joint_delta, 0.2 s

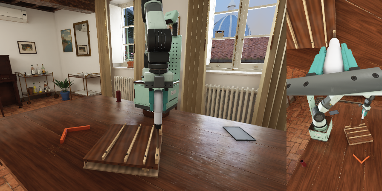R joints -29 44 6 83 -5 55 3, 465 276 231, -3 -1 -100, -55 84 1, 34. Camera 928 534 406, -80 -55 -24, -57 82 -1

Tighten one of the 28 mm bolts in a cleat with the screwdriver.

R499501499505499490501466
